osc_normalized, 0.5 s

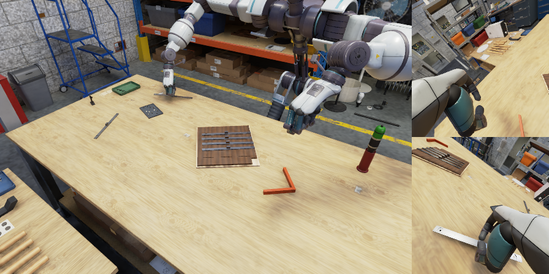R 428 -602 27, -13 1 -99, 85 52 -10, 0, tips 24 44 133, 28 67 135, 9 56 79. L 692 388 354, 0 0 -100, -98 18 0, 5, tips 24 -40 133, 27 -76 135, 9 -55 93. Base. Camera 1368 659 844, -56 -57 -60, -70 71 -3

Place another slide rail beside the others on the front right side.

[0.131, 0.407, 0.283, -0.006, 0.011, 0.027, 0.99, 0.000, 0.000, 0.000, 0.000, 0.000, 0.000, 0.000, 0.000, 0.000, 0.000, 0.000, 0.000, 0.000, 0.000, 0.000, 0.90, 0.000, 0.000, 0.000, 0.000, 0.000, 0.000, 0.000, 0.000, 0.000, 0.000, 0.000, 0.000]
